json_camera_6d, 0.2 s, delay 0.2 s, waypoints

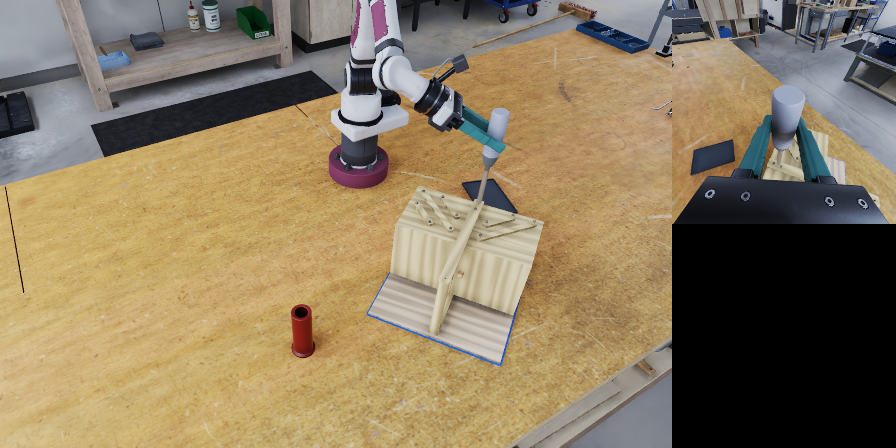R 311 -161 989, 86 47 20, -19 66 -72, 33. Camera 880, 1 -74 -67
{"arm": {"position": [0.311, -0.161, 0.989], "rotation": [0.475, -0.581, -0.661, -0.191, 0.665, -0.722], "gripper": 0.033}}

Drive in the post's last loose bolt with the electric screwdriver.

{"arm": {"position": [0.322, -0.176, 0.991], "rotation": [0.471, -0.583, -0.662, -0.190, 0.666, -0.722], "gripper": 0.000}}
